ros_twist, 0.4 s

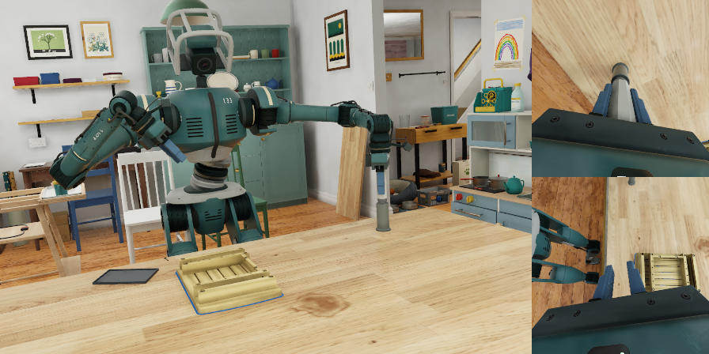R 375 -173 303, 0 64 -77, 97 17 15, 24. L 448 448 134, 0 0 -100, 77 -64 0, 30. Base. Camera 1702 -424 447, -92 35 -16, 37 93 -8

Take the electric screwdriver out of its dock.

right_twist: {linear: {x: 0.000, y: 0.000, z: 0.000}, angular: {x: 0.00, y: 0.00, z: 0.00}}
right_gripper: {position: 0.024}
left_twist: {linear: {x: 0.002, y: -0.005, z: 0.138}, angular: {x: 0.00, y: 0.00, z: 0.00}}
left_gripper: {position: 0.000}
cmd_vel: {linear: {x: 0.000, y: 0.000}, angular: {z: 0.000}}
